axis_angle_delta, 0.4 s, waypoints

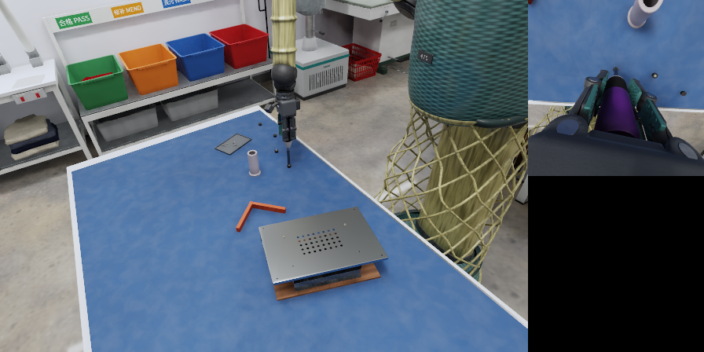R 573 -219 161, 1 0 -100, -9 -100 0, 34. Base. Camera 970 819 831, -21 -76 -61, -94 33 -9

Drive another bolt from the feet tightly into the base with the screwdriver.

position: -0.1 0.1 0.0; rotation: -0.02 -0.01 -1.00 17.4; gripper: 2.5
base: 0.0 0.0 0.0
